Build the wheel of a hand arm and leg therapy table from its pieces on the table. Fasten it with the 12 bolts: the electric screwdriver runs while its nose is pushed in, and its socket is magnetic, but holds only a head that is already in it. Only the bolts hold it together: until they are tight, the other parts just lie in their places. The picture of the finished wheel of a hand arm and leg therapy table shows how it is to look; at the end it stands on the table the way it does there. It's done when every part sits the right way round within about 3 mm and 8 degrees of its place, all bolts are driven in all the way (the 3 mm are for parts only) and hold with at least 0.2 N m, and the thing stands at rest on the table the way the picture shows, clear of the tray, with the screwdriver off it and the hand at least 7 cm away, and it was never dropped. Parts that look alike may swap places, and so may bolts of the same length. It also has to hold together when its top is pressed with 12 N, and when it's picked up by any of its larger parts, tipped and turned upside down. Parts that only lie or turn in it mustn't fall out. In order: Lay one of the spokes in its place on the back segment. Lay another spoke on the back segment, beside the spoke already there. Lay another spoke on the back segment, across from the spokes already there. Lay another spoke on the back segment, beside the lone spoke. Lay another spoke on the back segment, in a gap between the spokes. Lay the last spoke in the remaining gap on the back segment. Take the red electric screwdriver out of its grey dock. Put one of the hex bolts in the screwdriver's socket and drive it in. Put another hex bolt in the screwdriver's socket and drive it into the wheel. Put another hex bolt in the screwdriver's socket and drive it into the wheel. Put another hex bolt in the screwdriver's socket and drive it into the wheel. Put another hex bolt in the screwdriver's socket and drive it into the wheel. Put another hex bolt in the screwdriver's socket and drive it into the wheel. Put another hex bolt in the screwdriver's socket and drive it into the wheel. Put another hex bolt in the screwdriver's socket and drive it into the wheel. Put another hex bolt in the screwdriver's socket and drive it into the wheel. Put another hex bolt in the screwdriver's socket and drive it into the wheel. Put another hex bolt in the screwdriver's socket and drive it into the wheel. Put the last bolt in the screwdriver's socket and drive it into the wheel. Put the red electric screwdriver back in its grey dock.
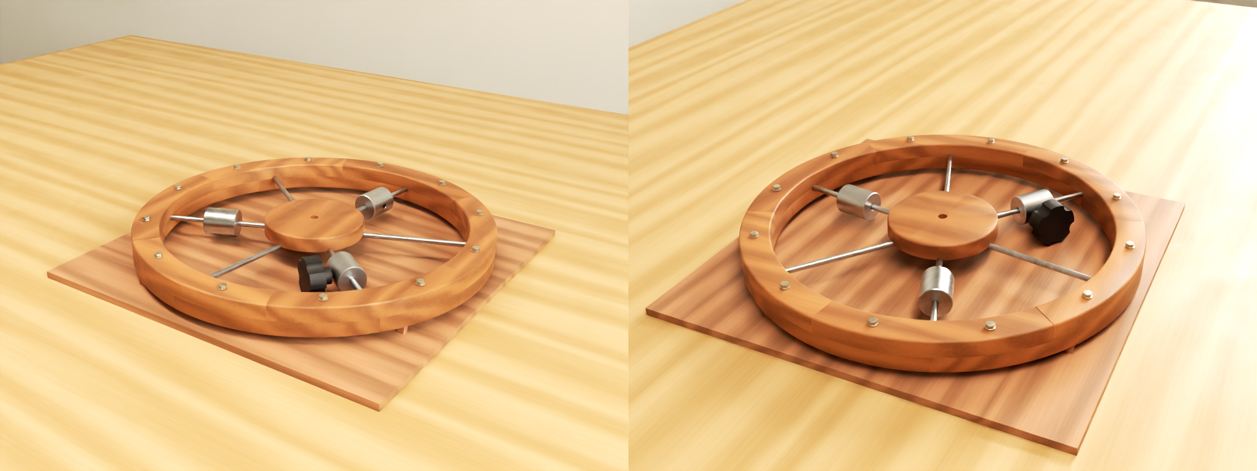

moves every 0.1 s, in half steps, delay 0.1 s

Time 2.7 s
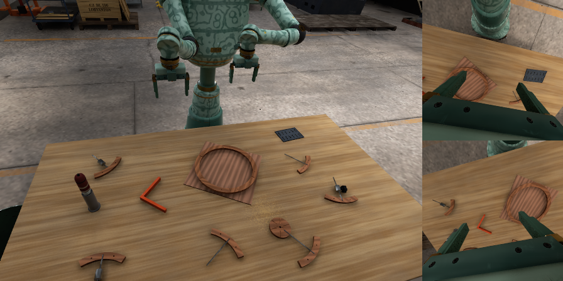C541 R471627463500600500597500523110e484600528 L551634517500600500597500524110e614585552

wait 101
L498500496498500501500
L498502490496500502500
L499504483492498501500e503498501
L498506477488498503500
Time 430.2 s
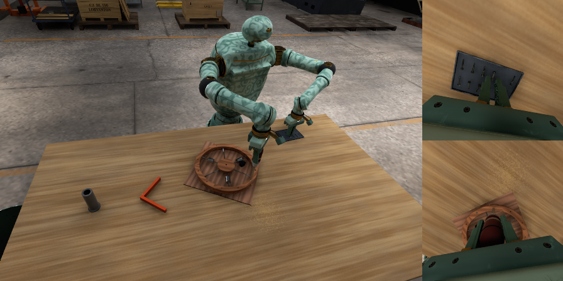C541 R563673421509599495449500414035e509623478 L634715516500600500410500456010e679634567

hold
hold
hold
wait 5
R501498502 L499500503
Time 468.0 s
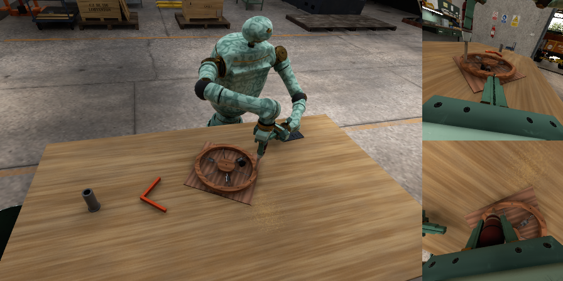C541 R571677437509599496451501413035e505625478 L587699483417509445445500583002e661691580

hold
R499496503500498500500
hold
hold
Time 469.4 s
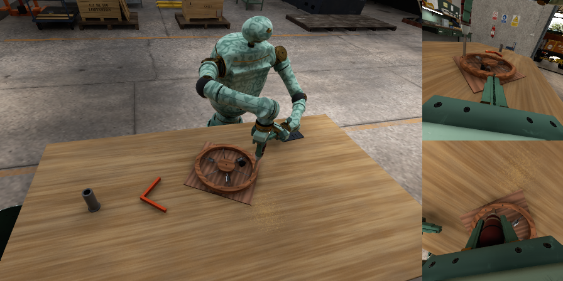C541 R565672426509599496450501413035e507623478 L587699483417509445445500583002e661691580

R478504466498502501500
R487502482
hold
hold
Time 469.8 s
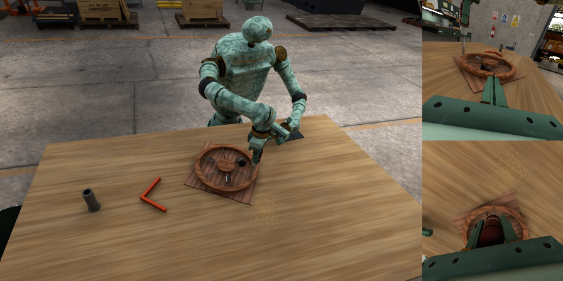C541 R562673421509599495449500414035e509624478 L587699483417509445445500583002e661691580

R498496501
hold
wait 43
R501500502
R503502501
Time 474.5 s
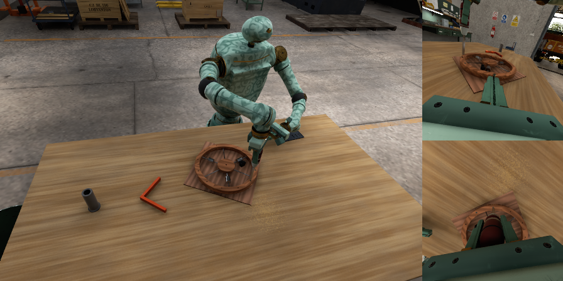C541 R562673421509599495449500414035e509624478 L587699483417509445445500583002e661691580

R504504498
R504504498
R503504501
R502502504
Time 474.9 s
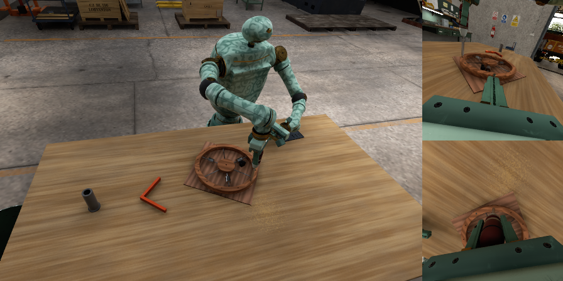C541 R563675421509599495449500414035e510624478 L587699483417509445445500583002e661691580

R499502503
R499504503
R499506503
R499508503
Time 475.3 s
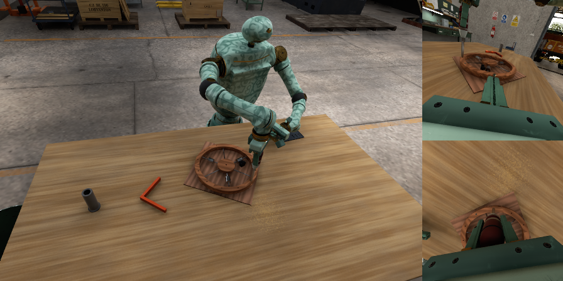C541 R563676421509599495449500414035e510625478 L587699483417509445445500583002e661691580

R501512502
R501512502
hold
hold
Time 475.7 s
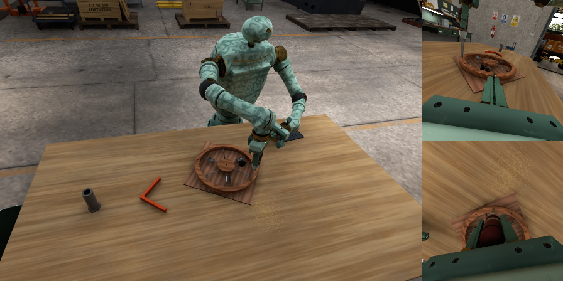C541 R563677421508600495449500414034e510626478 L587699484417509445445500583002e661691580

R500508500501500497500
hold
hold
R502502499
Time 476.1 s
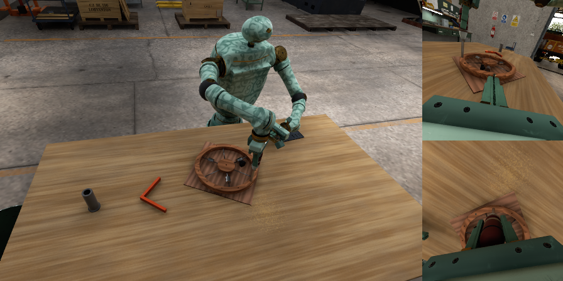C541 R563678421509599495450500413035e510626477 L587699484417509445445500583002e661691580

R502498499499498498500
R500492500499496498500
R500488500499496498500
R500484500499496498500
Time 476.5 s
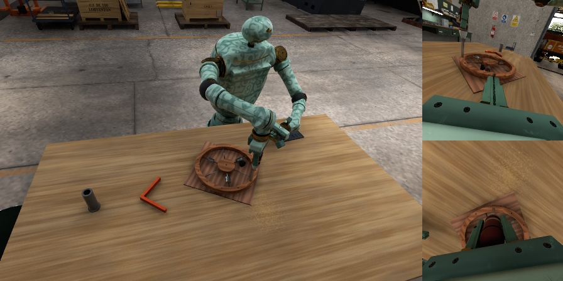C541 R563677421509600495451500413035e510625478 L587699483417509445445500583002e661691580

hold
R499490503
hold
hold
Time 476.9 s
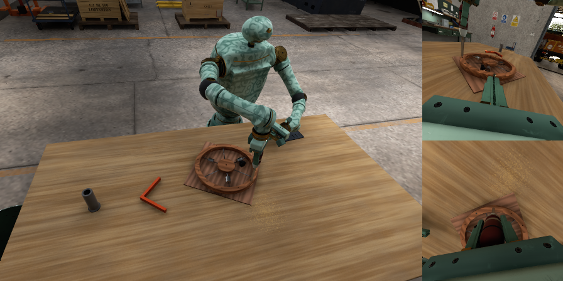C541 R563675421509599495452500412035e509625478 L587699483417509445445500583002e661691580

hold
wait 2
R502492504
R504482509
R507472521500504500500
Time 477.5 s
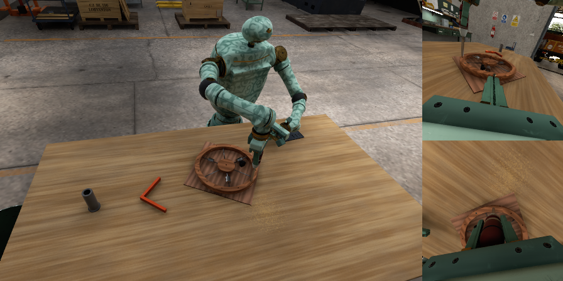C541 R563674421509599495452500412035e509624478 L587699483417509445445500583002e661691580

R509464535500510500500
R519460555500520500500
R531460578502526499500
R537464591502530499500
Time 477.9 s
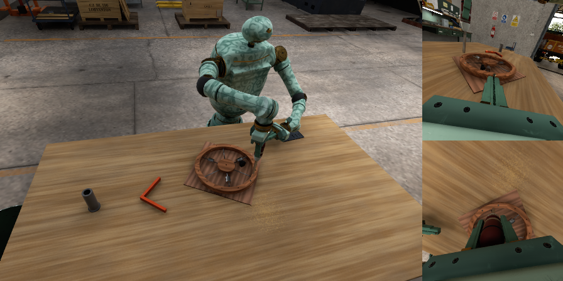C541 R567667430509599494443500418035e505620479 L587699483417509445445500583002e661691580

R537470595500534500500
R539474596500536500500
R540474594502536499500
R539474596503536501500
